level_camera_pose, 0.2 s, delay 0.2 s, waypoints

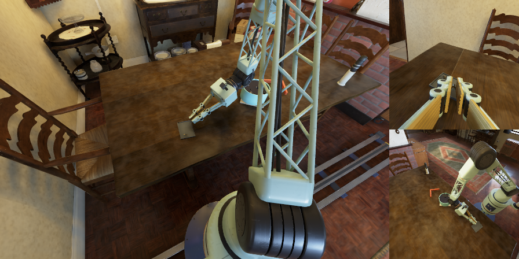R 0 610 551, -75 42 -51, -58 -6 81, 11. Base. Camera 670, 0 79 61, 100 0 0
R500653388425542449442494581011 B500500500

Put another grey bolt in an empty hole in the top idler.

R516643398436564458432478570007
